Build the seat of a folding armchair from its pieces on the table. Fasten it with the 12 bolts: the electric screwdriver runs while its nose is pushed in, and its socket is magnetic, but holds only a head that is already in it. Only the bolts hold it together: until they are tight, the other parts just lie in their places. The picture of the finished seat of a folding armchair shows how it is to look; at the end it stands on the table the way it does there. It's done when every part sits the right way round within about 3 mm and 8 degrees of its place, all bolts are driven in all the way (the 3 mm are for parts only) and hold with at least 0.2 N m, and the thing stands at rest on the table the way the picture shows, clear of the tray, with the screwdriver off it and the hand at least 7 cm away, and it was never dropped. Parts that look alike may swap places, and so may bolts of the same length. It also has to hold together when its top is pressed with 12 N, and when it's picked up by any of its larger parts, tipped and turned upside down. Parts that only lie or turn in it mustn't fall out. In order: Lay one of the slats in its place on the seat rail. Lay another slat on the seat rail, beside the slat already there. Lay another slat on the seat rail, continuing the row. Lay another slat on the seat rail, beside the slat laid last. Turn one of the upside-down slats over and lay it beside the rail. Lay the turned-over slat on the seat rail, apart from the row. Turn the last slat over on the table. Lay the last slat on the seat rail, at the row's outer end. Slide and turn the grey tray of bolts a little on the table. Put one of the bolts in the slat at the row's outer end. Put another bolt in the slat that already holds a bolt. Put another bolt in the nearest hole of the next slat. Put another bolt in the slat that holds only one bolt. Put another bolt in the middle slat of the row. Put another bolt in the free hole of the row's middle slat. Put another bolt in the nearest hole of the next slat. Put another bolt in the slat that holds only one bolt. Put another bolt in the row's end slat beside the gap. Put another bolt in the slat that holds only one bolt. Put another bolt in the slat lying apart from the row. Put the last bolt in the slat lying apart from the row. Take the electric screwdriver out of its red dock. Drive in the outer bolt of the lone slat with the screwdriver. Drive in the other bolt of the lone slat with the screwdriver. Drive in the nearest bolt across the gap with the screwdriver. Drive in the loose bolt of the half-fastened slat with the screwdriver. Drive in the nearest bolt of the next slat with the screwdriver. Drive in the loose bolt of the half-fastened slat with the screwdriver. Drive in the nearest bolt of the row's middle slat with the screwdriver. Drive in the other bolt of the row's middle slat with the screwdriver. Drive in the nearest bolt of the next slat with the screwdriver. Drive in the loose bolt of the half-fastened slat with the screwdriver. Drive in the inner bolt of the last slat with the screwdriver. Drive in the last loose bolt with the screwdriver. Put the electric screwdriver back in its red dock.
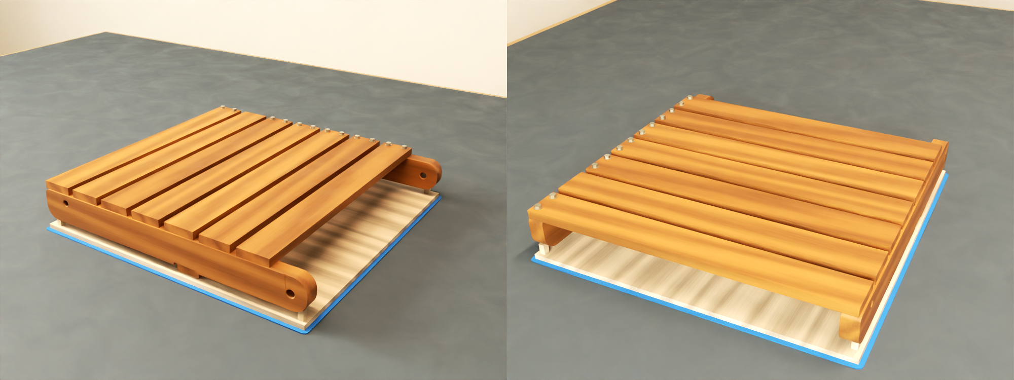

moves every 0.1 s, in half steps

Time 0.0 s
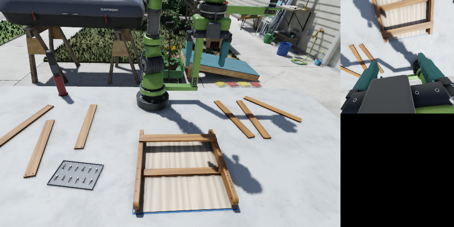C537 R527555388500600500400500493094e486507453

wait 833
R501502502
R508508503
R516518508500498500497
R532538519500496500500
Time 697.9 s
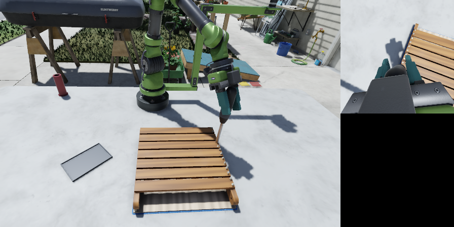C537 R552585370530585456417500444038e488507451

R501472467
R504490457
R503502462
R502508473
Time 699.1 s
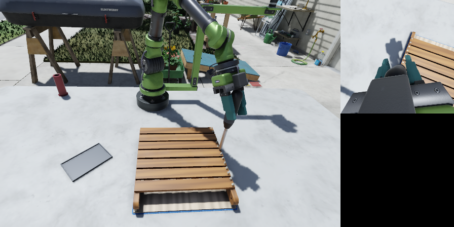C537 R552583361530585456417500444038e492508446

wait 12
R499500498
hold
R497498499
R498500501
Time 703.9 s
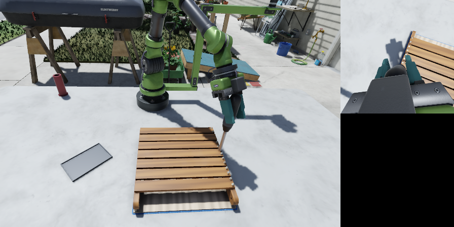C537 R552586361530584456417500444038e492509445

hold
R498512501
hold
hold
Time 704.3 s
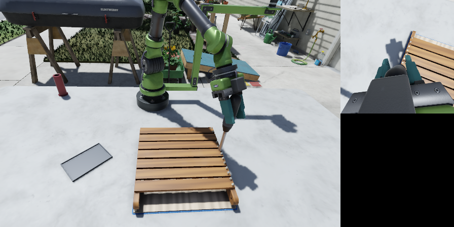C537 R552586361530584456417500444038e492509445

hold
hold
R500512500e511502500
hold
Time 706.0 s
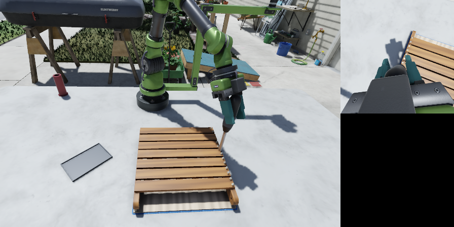C537 R552587361530584456417500444038e493509445

hold
hold
hold
hold
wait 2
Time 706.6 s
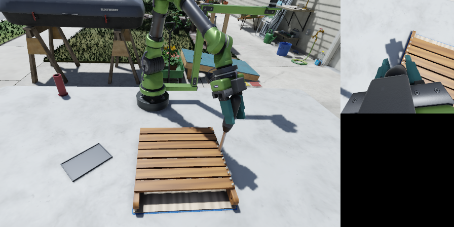C537 R552587361530584456417500444038e493509445

hold
hold
hold
hold
hold
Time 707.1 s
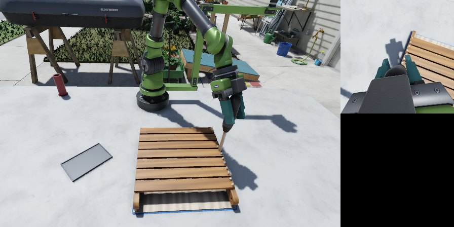C537 R552587361530584456417500444038e493509445

hold
hold
hold
R498502501
R497490499
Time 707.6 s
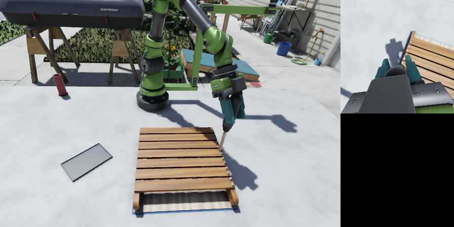C537 R552586361530584456417500444038e493509445

R497480493
R498470486
R500474478
R503496477
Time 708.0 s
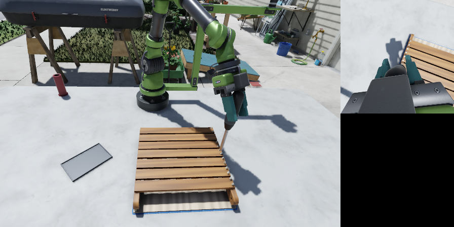C537 R552582358530585456417500444038e493509445

R502506484
hold
R500498500
hold
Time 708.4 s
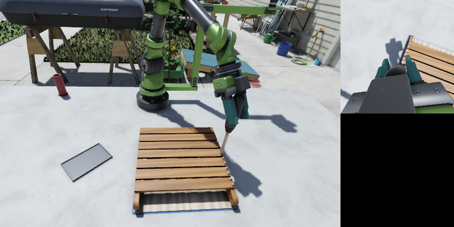C537 R552583356530584456417500444038e494509443

hold
hold
hold
hold
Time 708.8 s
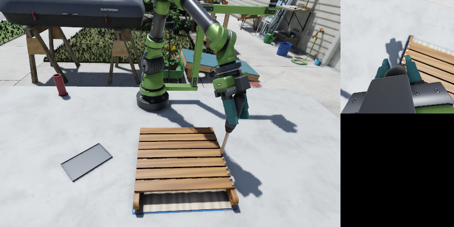C537 R552583356530585456417500444038e494509443

hold
hold
hold
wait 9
R502500499
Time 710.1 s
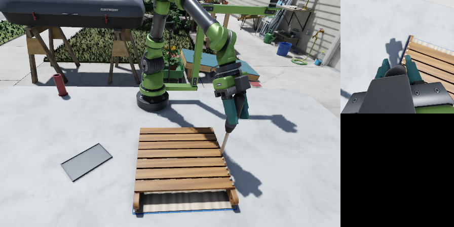C537 R552583356530585456417500444038e494509443

hold
R502500499
R500506500
R500512500
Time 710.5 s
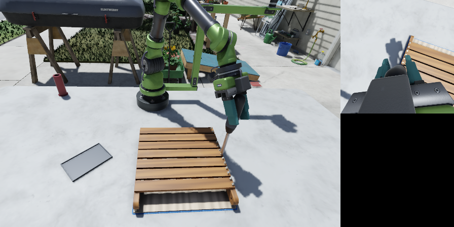C537 R553583356530584456417500444038e495510443

R500514500
R501520502
R499518503
hold
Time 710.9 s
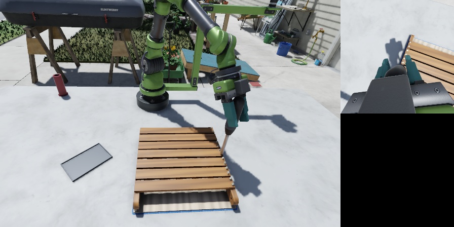C537 R553585356530585456417500444038e495510442

R498510501
R500512500
hold
hold
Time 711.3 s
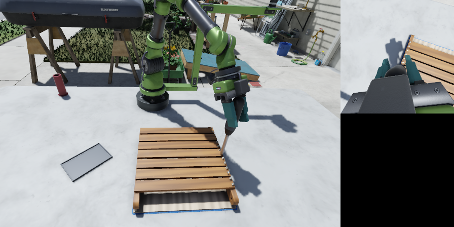C537 R553585356530585456417500444038e495510442

R498512501
hold
hold
hold
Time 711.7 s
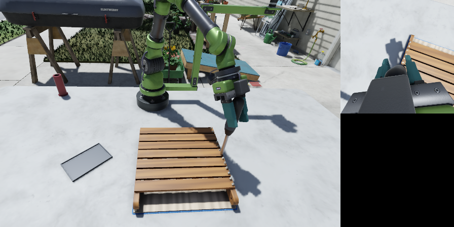C537 R552585356530584456417500444038e495510442

hold
hold
hold
hold
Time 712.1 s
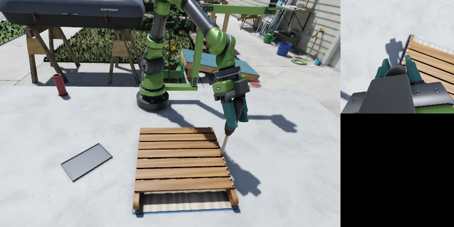C537 R552586356530584456417500444038e495510442

hold
R498512501
hold
hold
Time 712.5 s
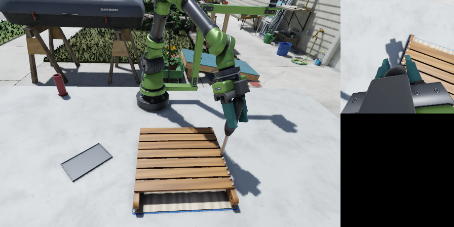C537 R552586356530584456417500444038e495510442

hold
hold
R498512501
hold
